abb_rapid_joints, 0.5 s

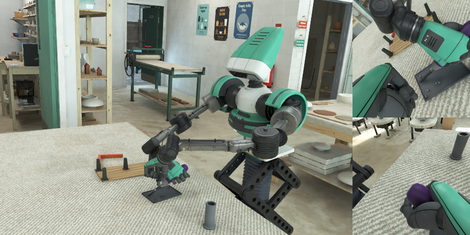R joints 63 14 -62 64 97 -96 -39, 412 -2 45, -60 -19 -78, -15 98 -12, 0, tips 36 62 103, 20 35 71, 6 36 68, -9 32 63, -22 31 60. L joints 85 33 -84 71 109 -60 -53, 583 77 94, 0 1 -100, -15 99 1, 0, tips 21 -44 81, 17 -47 124, 6 -43 74, -10 -40 66, -22 -39 60. Torso joints 228. Base. Camera 1123 1159 686, -47 -84 -25, -88 48 5
T_ROB_R: MoveAbsJ [62.6,14.3,-62.3,64.1,97.0,-96.5,-39.5], vmax, fine, tool0;
T_ROB_R: g_MoveTo 0.0;
T_ROB_R: Set_thumb [35.5,62.3,103.5];
T_ROB_R: Set_index [19.7,35.3,71.5];
T_ROB_R: Set_middle [5.6,36.2,68.4];
T_ROB_R: Set_ring [-9.1,32.5,63.0];
T_ROB_R: Set_little [-21.7,31.5,59.9];
T_ROB_L: MoveAbsJ [84.6,33.2,-84.1,70.5,108.7,-59.6,-52.9], vmax, fine, tool0;
T_ROB_L: g_MoveTo 0.0;
T_ROB_L: Set_thumb [20.6,-43.9,80.5];
T_ROB_L: Set_index [17.4,-46.7,124.2];
T_ROB_L: Set_middle [5.7,-43.5,73.9];
T_ROB_L: Set_ring [-9.6,-39.9,66.0];
T_ROB_L: Set_little [-22.2,-39.2,59.8];
Set_torso [227.8];
Set_base [0.0,0.0,0.0];

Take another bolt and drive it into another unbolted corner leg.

T_ROB_R: MoveAbsJ [56.1,17.7,-56.3,68.5,100.9,-89.5,-41.9], vmax, fine, tool0;
T_ROB_R: Set_thumb [34.2,64.9,102.2];
T_ROB_R: Set_index [22.0,45.3,54.9];
T_ROB_R: Set_middle [5.6,45.2,56.4];
T_ROB_R: Set_ring [-11.1,44.3,54.7];
T_ROB_R: Set_little [-22.1,41.5,48.0];
T_ROB_L: MoveAbsJ [84.6,33.3,-84.1,70.7,108.7,-59.6,-52.9], vmax, fine, tool0;
T_ROB_L: Set_thumb [20.6,-44.0,80.6];
T_ROB_L: Set_index [16.9,-48.3,125.0];
T_ROB_L: Set_middle [5.7,-43.5,74.0];
T_ROB_L: Set_ring [-9.6,-39.9,66.1];
Set_base [0.0,0.2,0.0];
